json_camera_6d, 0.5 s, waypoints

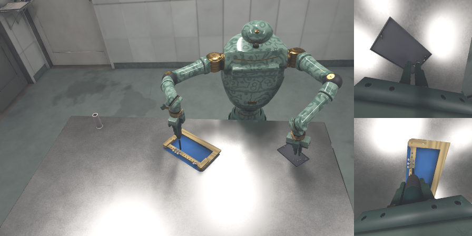R 5 69 1557, 9 74 67, 40 -64 65, 35. L 657 190 1537, 24 76 60, 80 20 -57, 11. Base. Camera 1282, -11 -74 -66
{"right": {"position": [0.005, 0.069, 1.557], "rotation": [-0.910, -0.207, 0.359, 0.403, -0.641, 0.653], "gripper": 0.035}, "left": {"position": [0.657, 0.190, 1.537], "rotation": [0.557, -0.616, 0.558, 0.795, 0.201, -0.572], "gripper": 0.011}, "base": [0.000, 0.000, 0.000]}

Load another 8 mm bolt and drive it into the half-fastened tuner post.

{"right": {"position": [0.005, 0.068, 1.556], "rotation": [-0.910, -0.207, 0.359, 0.404, -0.641, 0.653], "gripper": 0.025}, "left": {"position": [0.668, 0.192, 1.531], "rotation": [0.895, -0.421, 0.145, 0.359, 0.491, -0.794], "gripper": 0.011}, "base": [0.000, 0.000, 0.000]}
